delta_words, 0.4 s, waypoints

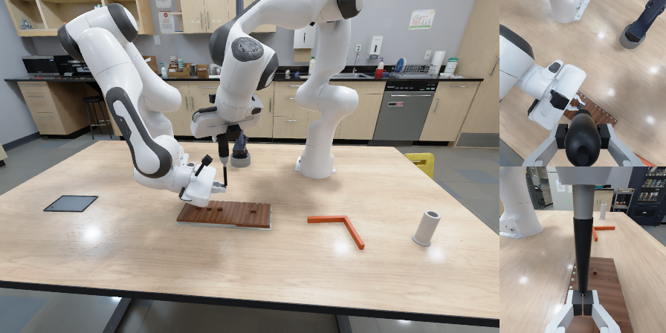R -97 431 672, 97 23 0, 0 0 -100, 2. L -83 244 670, -28 85 45, 85 0 52, 33. Camera 532, -1 46 89, 100 1 0

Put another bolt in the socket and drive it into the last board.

R right 0 tipaway 0 open 15 L right 0 tipaway 0 close 32
